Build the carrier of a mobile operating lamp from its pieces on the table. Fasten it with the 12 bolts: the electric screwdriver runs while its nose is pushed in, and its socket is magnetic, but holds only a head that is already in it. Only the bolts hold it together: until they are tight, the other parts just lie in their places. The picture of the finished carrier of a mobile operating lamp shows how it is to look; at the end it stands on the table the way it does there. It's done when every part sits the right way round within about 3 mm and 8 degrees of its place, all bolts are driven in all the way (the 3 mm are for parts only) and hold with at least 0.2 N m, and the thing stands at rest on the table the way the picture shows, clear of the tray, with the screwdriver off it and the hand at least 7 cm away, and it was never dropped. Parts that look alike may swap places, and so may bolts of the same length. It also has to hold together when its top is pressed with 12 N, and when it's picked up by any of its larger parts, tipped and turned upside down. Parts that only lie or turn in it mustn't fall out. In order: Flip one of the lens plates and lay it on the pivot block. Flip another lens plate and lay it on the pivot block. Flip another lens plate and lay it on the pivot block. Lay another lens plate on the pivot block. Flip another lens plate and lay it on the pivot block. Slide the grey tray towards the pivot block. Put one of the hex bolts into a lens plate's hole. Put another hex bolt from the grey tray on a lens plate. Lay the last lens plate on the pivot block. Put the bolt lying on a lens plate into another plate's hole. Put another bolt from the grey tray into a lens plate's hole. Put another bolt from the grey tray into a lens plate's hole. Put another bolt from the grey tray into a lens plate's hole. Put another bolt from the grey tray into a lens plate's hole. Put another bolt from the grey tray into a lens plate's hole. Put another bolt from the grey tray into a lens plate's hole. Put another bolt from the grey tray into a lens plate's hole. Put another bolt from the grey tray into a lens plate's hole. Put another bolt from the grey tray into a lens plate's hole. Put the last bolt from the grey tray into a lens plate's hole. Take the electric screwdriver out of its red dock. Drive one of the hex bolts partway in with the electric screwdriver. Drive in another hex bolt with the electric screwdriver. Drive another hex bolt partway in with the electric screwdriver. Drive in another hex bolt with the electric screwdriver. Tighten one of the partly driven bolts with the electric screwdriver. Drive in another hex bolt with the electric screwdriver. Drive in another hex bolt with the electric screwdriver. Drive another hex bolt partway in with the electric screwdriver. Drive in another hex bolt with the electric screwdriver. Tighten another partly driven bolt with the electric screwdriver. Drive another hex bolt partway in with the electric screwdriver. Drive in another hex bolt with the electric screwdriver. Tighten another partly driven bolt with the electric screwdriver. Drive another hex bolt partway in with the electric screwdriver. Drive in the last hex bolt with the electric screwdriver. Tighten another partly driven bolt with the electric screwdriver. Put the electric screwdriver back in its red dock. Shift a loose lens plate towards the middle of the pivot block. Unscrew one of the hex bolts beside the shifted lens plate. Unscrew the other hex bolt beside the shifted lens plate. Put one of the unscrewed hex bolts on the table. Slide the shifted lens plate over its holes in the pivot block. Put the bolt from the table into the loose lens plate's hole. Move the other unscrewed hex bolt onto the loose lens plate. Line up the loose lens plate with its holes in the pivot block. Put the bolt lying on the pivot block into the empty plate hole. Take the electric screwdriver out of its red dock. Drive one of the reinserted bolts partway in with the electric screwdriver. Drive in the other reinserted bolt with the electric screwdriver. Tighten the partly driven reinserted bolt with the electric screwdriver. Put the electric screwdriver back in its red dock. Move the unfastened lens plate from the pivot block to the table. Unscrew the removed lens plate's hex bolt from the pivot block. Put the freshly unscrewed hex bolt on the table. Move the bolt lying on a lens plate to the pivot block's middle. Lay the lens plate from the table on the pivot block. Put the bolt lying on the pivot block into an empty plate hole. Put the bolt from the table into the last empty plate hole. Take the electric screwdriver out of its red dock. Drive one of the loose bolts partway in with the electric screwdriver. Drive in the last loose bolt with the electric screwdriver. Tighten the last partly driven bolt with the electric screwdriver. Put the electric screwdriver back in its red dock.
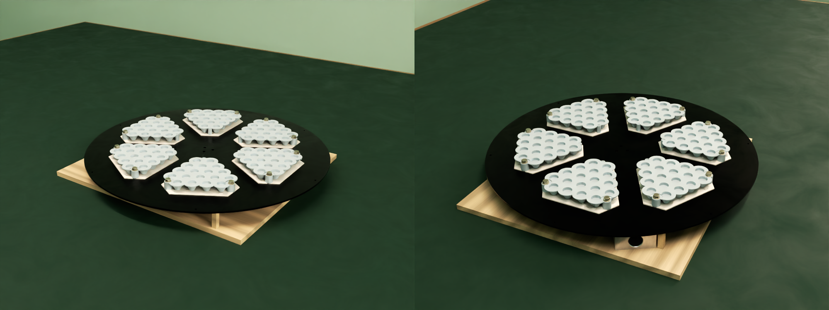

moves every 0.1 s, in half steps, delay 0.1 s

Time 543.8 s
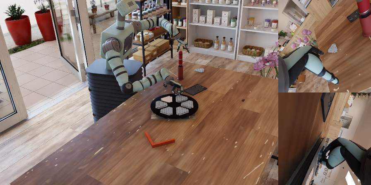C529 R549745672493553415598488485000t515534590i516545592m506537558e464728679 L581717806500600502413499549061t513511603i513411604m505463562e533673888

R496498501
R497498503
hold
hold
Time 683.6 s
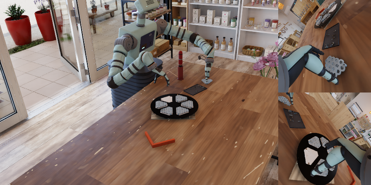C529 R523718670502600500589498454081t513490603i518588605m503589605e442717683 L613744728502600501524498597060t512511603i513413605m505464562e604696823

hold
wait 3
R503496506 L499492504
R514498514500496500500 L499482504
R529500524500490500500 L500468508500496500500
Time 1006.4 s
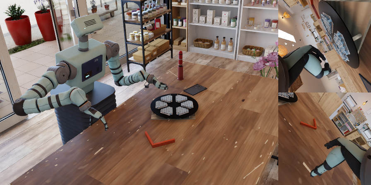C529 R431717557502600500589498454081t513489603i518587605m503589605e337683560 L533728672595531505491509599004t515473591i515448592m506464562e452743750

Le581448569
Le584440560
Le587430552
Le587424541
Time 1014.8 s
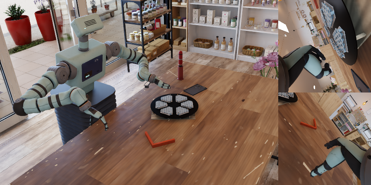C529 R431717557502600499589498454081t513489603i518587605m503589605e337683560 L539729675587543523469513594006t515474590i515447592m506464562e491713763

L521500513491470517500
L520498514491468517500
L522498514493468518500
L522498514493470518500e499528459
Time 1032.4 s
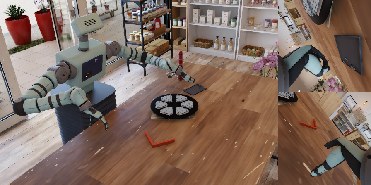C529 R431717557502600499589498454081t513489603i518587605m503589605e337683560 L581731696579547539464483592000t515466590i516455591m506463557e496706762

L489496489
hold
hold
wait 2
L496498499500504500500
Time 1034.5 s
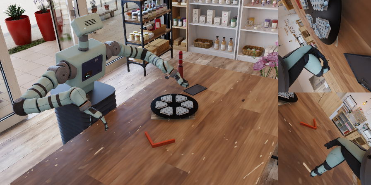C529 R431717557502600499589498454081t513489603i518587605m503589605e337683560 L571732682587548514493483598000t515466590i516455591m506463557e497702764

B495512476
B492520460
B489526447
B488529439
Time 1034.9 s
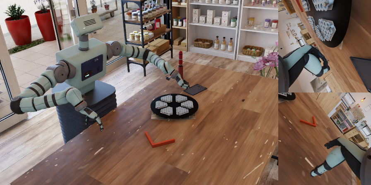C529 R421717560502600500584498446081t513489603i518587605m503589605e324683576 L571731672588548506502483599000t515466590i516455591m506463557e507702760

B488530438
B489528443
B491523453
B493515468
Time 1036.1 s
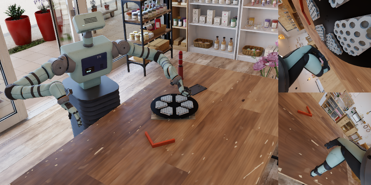C529 R397717573502600499571498429081t513489603i518587605m503589605e308683605 L569732648587548487524483596000t515466590i516455591m506463557e524702749

hold
hold
hold
hold
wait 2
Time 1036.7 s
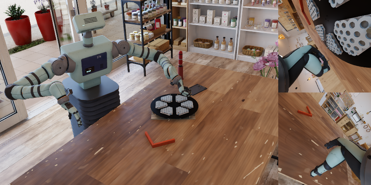C529 R397717572502600499571498429081t513489603i518587605m503589605e308683605 L569732648587548487524483596000t515466590i516455591m506463557e523702749

L499498501
L497504503
L497512503
L499522501
L497528500
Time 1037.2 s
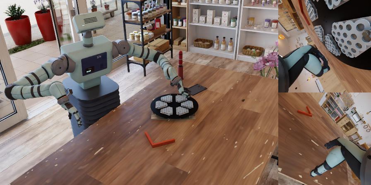C529 R397717572502600499571498429081t513489603i518587605m503589605e308683605 L568735648587548487524483596000t515466590i516455591m506463557e523704749

L497528500
L497524500499500499500
L497516503
L500506503
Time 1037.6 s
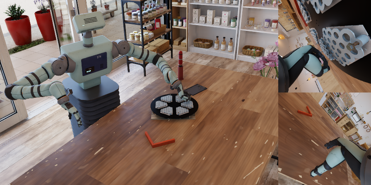C529 R397717572502600499571498429081t513489603i518587605m503589605e308683605 L568741648587547486524484596000t515466590i516455591m506463557e521708748

hold
hold
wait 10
Li500501500
hold
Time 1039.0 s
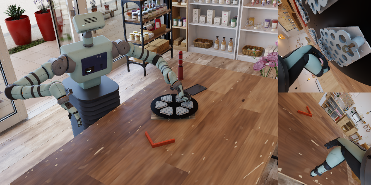C529 R397717572502600499571498429081t513489603i518587605m503589605e308683605 L568741648587547486524484596000t515466590i516455591m506463557e521708748

hold
Li500502499
hold
hold
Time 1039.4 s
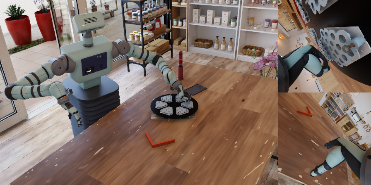C529 R397717572502600499571498429081t513489603i518587605m503589605e308683605 L568741648587547486524484596000t515466590i516455591m506463557e521708748

Lt499498499
hold
L499498504503500500500
L499498504507502501500t500498499
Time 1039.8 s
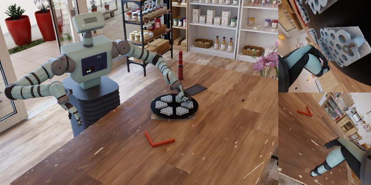C529 R397717572502600499571498429081t513489603i518587605m503589605e308683605 L568741648587548487524483596000t514466590i516455591m506463557e521708748

L499498501510504502500
L500500503510506502500
L500498503508504503500
L499498504507502501500
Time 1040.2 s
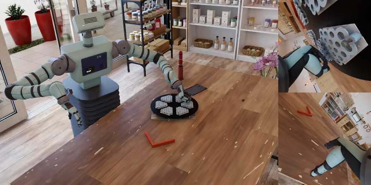C529 R397717572502600499571498429081t513489603i518587605m503589605e308683605 L568742649586550487527476593000t514466590i516455591m506463557e523704747

hold
hold
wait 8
Lt501498499
hold
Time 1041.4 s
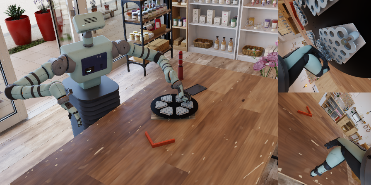C529 R397717572502600499571498429081t513489603i518587605m503589605e308683605 L568742649586550488528475593000t514466590i516455591m506463557e523703747

hold
hold
hold
hold
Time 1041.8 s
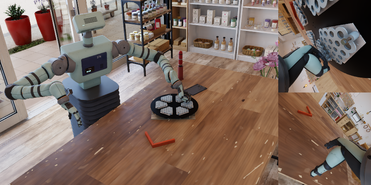C529 R397717572502600499571498429081t513489603i518587605m503589605e308683605 L568742649586550488528475593000t515466590i516455591m506463557e523703747

hold
L499498499
L497500497
hold
L499498499
hold
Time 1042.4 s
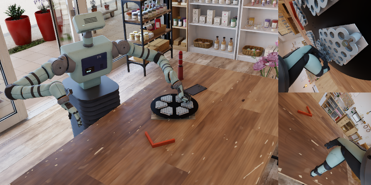C529 R397717572502600499571498429081t513489603i518587605m503589605e308683605 L568742648586550488528475593000t515466590i516455591m506463557e523704747

L500500500
L500500500
hold
L500500500497500500500
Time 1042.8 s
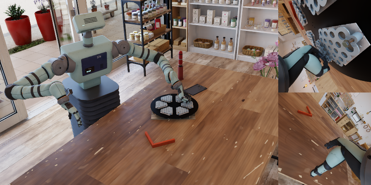C529 R397717572502600499571498429081t513489603i518587605m503589605e308683605 L568743648586550488528475593000t515466590i516455591m506463557e523704746

L499500501494500497500
L499500504492500494500
L499500504487498493500
L499500504486498491500
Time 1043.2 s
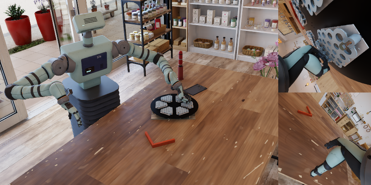C529 R397717572502600499571498429081t513489603i518587605m503589605e308683605 L568743648587547485527479594000t515466590i516455591m506463557e521708748

L499498504486498491500
L499498504489500494500
L499498504494500497500
hold
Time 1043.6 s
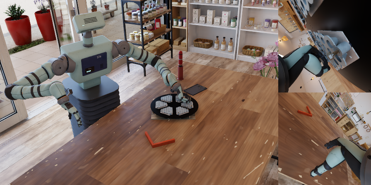C529 R397717572502600499571498429081t513489603i518587605m503589605e308683605 L568743648589542482526486596000t515466590i516455591m506463557e518712750

hold
hold
L499496501499500499500i500501500
hold
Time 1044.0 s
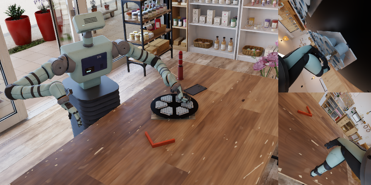C529 R397717572502600499571498429081t513489603i518587605m503589605e308683605 L568743648589541482525486596000t515466590i516455591m506463557e517713750

hold
hold
hold
hold
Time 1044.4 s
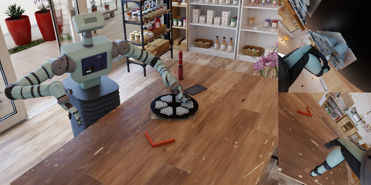C529 R397717572502600499571498429081t513489603i518587605m503589605e308683605 L568743648590541482525487596000t515466590i516455591m506463557e517713750

hold
hold
hold
hold
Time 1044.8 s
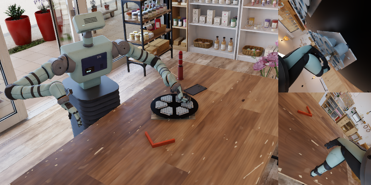C529 R397717572502600499571498429081t513489603i518587605m503589605e308683605 L568743648590541482525487596000t515466590i516455591m506463557e517713750

L500496500
L503496500i500502499
hold
L501496501
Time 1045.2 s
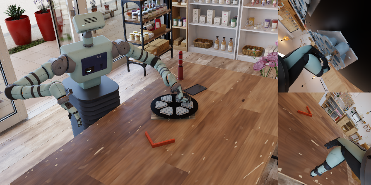C529 R397717572502600499571498429081t513489603i518587605m503589605e308683605 L568743648589541482525487596000t515466590i516455591m506463557e517713749

hold
L500496503
hold
hold
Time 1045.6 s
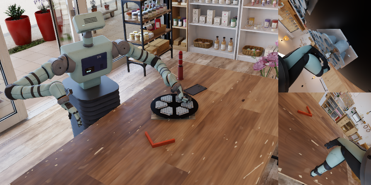C529 R397717572502600499571498429081t513489603i518587605m503589605e308683605 L569743648589541482525487596000t515466590i516455591m506463557e518712750

hold
hold
hold
hold
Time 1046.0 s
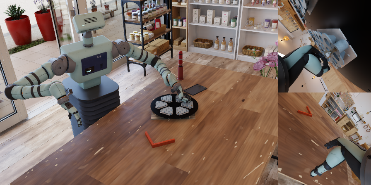C529 R397717572502600499571498429081t513489603i518587605m503589605e308683605 L569743648590541482525487596000t515466590i516455591m506463557e518712750

hold
hold
hold
hold
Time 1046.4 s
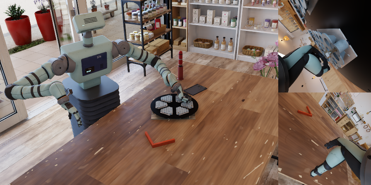C529 R397717572502600499571498429081t513489603i518587605m503589605e308683605 L569743648590541482525487596000t515466590i516455591m506463557e518712750

hold
hold
hold
hold
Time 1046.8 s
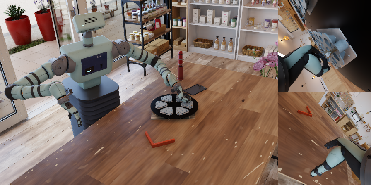C529 R397717572502600499571498429081t513489603i518587605m503589605e308683605 L569743648590541482525487596000t515466590i516455591m506463557e518712750

hold
hold
hold
hold
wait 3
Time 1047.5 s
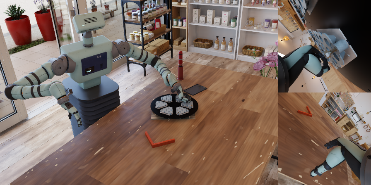C529 R397717572502600499571498429081t513489603i518587605m503589605e308683605 L569743648590541482525487596000t515466590i516455591m506463557e518712750

hold
hold
hold
hold
hold
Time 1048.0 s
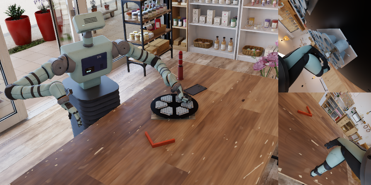C529 R397717572502600499571498429081t513489603i518587605m503589605e308683605 L569743648590541482525487596000t515466590i516455591m506463557e518712750

hold
hold
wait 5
Lt500498499
hold
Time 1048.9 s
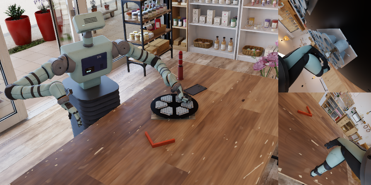C529 R397717572502600499571498429081t513489603i518587605m503589605e308683605 L569743648590541482525487596000t515466590i516455591m506463557e518712750

hold
hold
hold
hold
